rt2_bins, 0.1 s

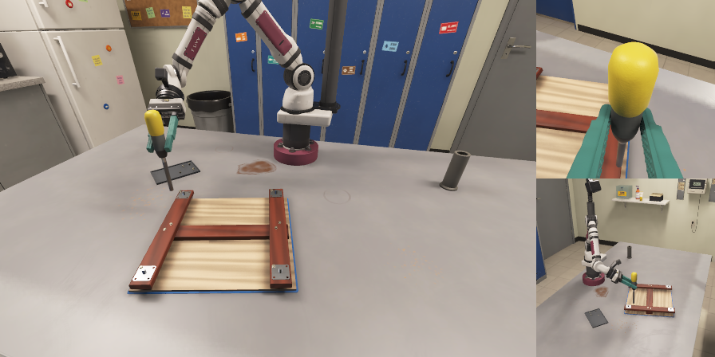R 429 -243 199, 83 28 -49, 32 -95 1, 29. Camera 867 158 434, -81 -26 -52, -29 96 -2

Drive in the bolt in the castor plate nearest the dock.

0 120 126 125 129 127 129 255
